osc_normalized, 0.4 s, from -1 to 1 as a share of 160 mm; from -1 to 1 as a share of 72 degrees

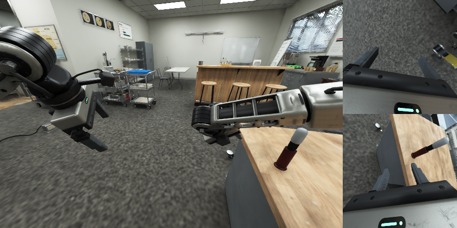R 535 -117 181, 50 -58 -64, -4 -76 65, 59. L 347 280 290, 42 0 -91, -78 -51 -36, 108. Base. Camera 129 22 478, 87 22 -45, 24 -97 0

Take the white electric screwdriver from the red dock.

[0.093, -0.389, 0.005, -0.125, 0.319, 0.280, -0.25, 0.000, 0.000, 0.000, 0.000, 0.000, 0.000, -0.96, 0.000, 0.000, 0.000]
